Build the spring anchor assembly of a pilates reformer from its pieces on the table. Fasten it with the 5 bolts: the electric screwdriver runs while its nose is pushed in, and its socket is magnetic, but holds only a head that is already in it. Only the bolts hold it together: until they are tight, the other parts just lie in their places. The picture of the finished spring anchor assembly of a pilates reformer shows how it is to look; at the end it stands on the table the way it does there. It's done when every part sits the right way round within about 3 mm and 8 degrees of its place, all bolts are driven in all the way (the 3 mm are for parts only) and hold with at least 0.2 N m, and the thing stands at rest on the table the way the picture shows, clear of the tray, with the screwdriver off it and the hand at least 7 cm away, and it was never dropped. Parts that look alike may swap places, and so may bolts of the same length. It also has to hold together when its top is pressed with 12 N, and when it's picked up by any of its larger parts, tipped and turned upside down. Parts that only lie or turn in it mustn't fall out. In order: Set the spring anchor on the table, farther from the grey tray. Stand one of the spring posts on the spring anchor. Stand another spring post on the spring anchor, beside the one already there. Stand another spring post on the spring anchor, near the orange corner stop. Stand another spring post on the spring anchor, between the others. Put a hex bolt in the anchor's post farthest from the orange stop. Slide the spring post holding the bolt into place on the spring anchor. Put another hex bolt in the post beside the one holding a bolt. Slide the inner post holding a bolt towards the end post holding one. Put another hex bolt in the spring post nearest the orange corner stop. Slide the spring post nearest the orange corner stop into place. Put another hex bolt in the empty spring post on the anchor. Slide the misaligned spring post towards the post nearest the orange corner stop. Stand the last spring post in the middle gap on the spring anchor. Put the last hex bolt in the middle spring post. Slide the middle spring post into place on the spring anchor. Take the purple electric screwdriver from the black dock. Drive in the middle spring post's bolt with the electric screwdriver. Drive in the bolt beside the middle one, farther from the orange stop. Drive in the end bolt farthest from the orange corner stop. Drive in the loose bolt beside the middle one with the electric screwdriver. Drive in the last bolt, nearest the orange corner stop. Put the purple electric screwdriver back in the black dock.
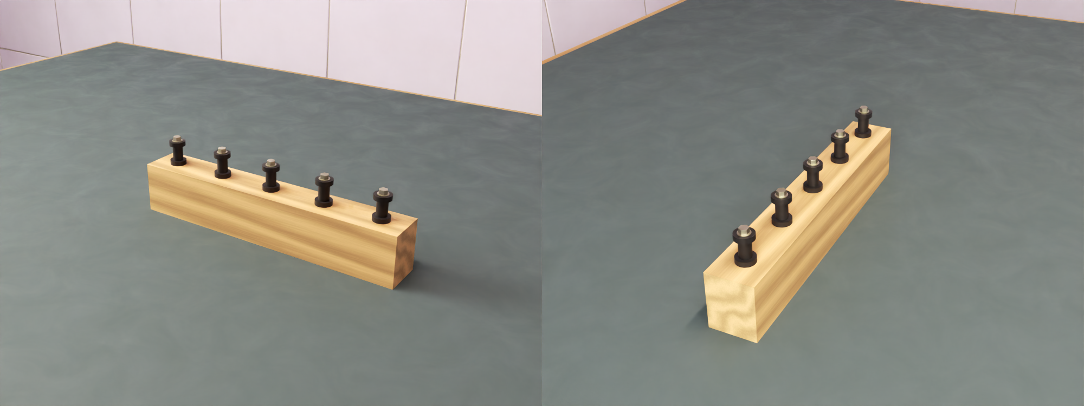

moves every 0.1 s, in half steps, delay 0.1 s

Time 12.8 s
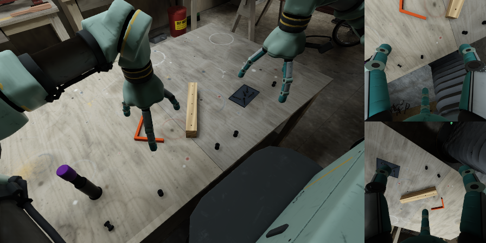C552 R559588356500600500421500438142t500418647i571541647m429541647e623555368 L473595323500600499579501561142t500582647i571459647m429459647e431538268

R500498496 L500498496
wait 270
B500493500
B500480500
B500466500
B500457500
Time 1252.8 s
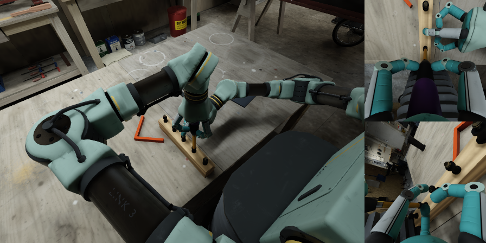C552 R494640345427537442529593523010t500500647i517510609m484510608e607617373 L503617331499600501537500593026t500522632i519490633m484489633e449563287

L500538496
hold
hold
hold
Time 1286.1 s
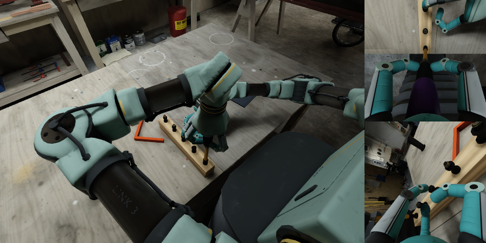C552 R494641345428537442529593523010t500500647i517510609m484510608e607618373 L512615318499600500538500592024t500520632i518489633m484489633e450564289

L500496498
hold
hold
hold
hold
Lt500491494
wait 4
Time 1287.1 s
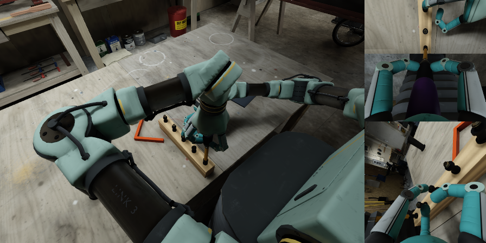C552 R494641345428537442529593523010t500500647i517510609m484510608e607618374 L512615319499600500538500592024t500520632i518489633m484489633e450563289

hold
hold
hold
hold
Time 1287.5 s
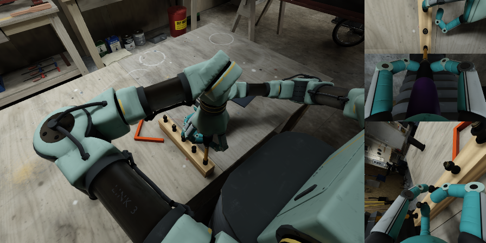C552 R494641345428537442529593523010t500500647i517510609m484510608e607618374 L512615319499600500538500592024t500520632i518489633m484489633e450563289

hold
hold
L500500498t500493496i489506493m511505494
L502506498t500497499i496503498m504502498
L502516500t500501500i501500500m499500500
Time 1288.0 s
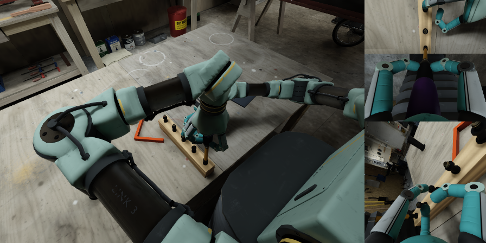C552 R494641345428537442529593523010t500500647i517510609m484510608e607618374 L512615319499600500538500592024t500520632i518489633m484489633e450563289

L502524498t500502500i501499500m499499500
L502530498
L500532496
L500538496t500499500
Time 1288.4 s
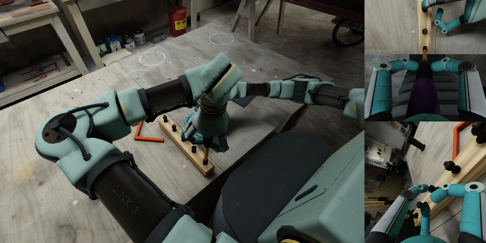C552 R494641345427537442529593524010t500500647i517510609m484510608e607618373 L512616319499600501538500593028t500522632i520488634m482488633e450565289

L498538496i499501500
L498538496m501501500
hold
hold
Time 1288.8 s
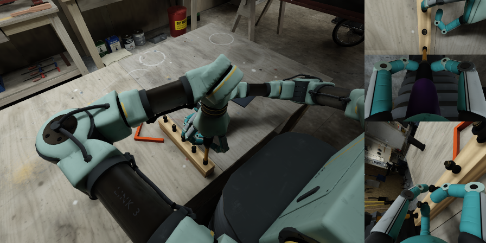C552 R495641344427537442529593524010t500500647i517510609m484510608e607618373 L512617319499600501538499593028t500521632i520488634m482488633e450565289

Lm501501499
L500536494i498502499
hold
hold
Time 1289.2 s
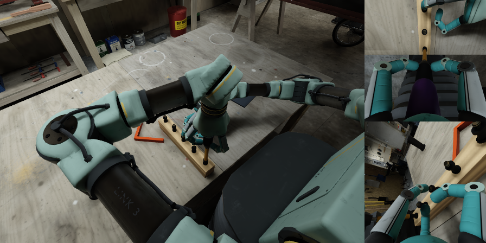C552 R494641345427537442529593523010t500500647i517510609m484510608e607618373 L513617319499600501538499593027t500521632i520488634m482488633e450565289

hold
hold
hold
L500534494m502502500
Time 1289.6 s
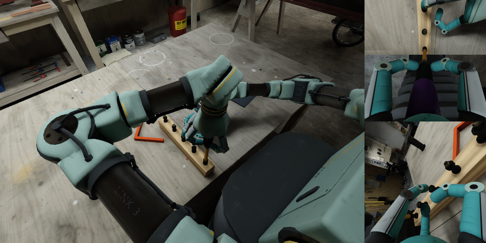C552 R494641345427537442529593523010t500500647i517510609m484510608e607618373 L513617319499600501538499593027t500521632i520488634m482488633e450565289

hold
hold
Li497503498m503500499
Lm503500498
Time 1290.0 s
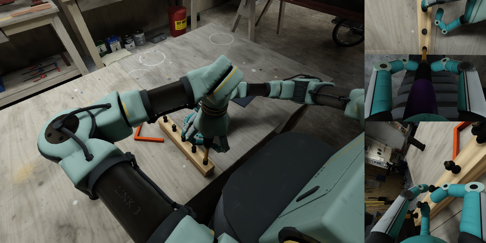C552 R494641345427537442529593523010t500500647i517510609m484510608e607618373 L513617319499600501537500593028t500521632i520487634m481490634e450565289

Lm504499498
Li497504498
hold
Lm504499498
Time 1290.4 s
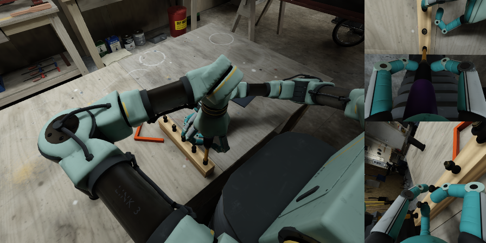C552 R494640345427537442529593523010t500500647i517510609m484510608e607618373 L513617319499600501537500593028t500521632i520488634m482490633e450565289

Li497504498
Lm504498498
Li496505498m505498498
Li496505497
Lm505499498
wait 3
Li495505497
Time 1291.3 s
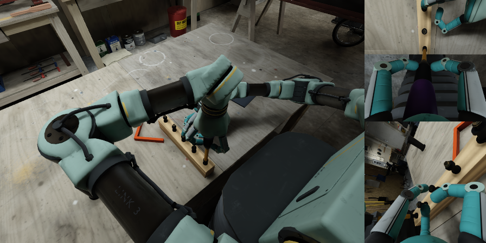C552 R494640345427537442529593523010t500500647i517510609m484510608e607618373 L513617319499600501538500593027t500521632i520488634m482488633e450565289

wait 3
L498536496m505500497
L496538496i495505496
hold
Li495506496
Lm506501498
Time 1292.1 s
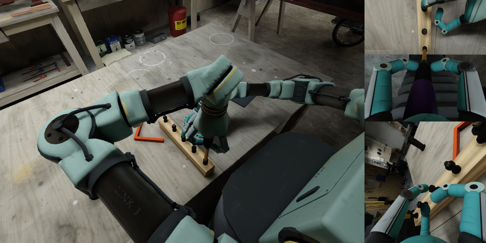C552 R494640345427537442529593524010t500500647i517510609m484510608e607618373 L513617319499600501538500593027t500521632i520488633m482488633e450565289

hold
hold
Li494506496
Lm506501497
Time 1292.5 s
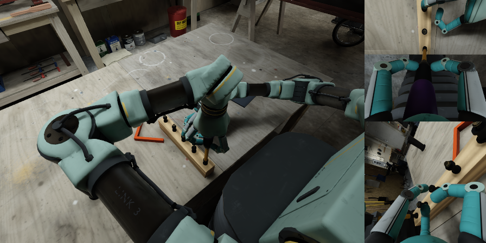C552 R494640345427537442529593524010t500500647i517510609m484510608e607618373 L513617319499600500538500593027t500521632i519489634m483488633e450565289

hold
hold
hold
Lm506502497
hold
hold
hold
hold
hold
Lm507502497
hold
Li494506496
hold
hold
hold
hold
Li493506496
hold
hold
hold
hold
hold
Lm508502497
hold
hold
hold
Lm508502496
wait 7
Li493507495
hold
hold
hold
hold
Lm508502495
Li493506495
hold
L498536496
L498524496
L500510496
L500498498
L502490498
L502488498i492506495
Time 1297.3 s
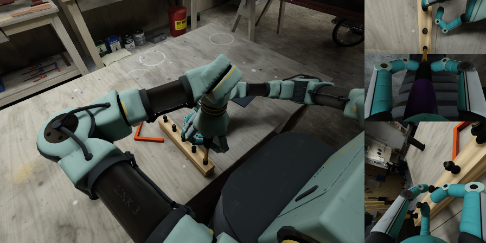C552 R494641345428537442529593523010t500500647i517510609m484510608e607618373 L512617319499600499538501593027t500521632i520489634m483489633e450565289

hold
hold
hold
Li492505494
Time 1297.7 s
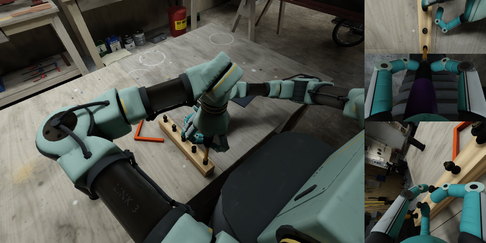C552 R494641345428537442529593523010t500500647i517510609m484510608e607618374 L513616319499600500538501593026t500521632i520489634m483488633e451564289

hold
hold
Lm507503496
hold
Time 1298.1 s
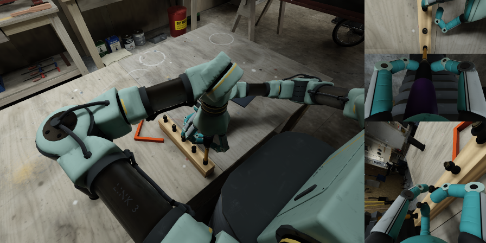C552 R494641345428537442529593523010t500500647i517510609m484510608e607618374 L513616319499600500538501592026t500521632i519489633m483489633e451564289

hold
hold
hold
Li491504493
hold
hold
Lm506504496
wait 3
L500502498
L500510498
L500516498
L500522498
L500526498
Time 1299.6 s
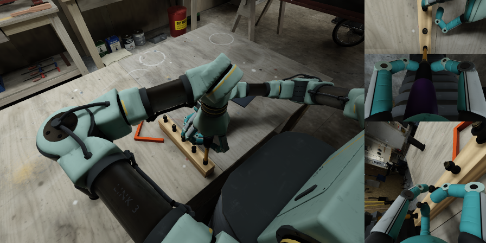C552 R494641345428537442529593523010t500500647i517510609m484510608e607618373 L513617319499600500538501592026t500521632i519488633m483489633e450564289

L498530498
L498534498i494507496m507500498
Lt500499499i496509496m506499498
Li498511497m506498499
